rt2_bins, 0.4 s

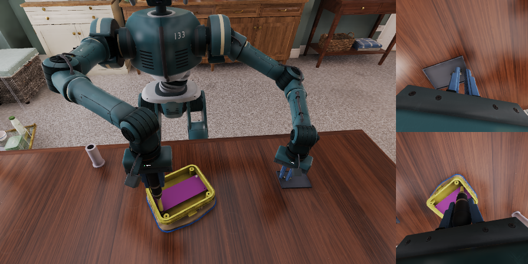R 560 -29 966, -1 0 -100, 0 -100 0, 30. L 460 425 801, -1 1 -100, -58 -82 0, 12. Base. Camera 897 65 1462, -73 6 -68, 8 100 0

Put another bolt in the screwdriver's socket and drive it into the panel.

0 128 128 126 128 128 128 255 128 128 128 128 128 128 227 128 128 128
